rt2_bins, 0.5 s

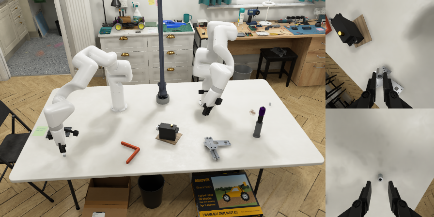R 544 -618 834, -1 1 -100, 98 21 0, 36. L 419 245 950, 6 -33 -94, -59 75 -30, 14. Camera 1769 -90 1938, -82 4 -58, 6 100 -2

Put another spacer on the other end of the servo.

0 128 128 128 128 128 128 152 136 47 116 156 146 188 236
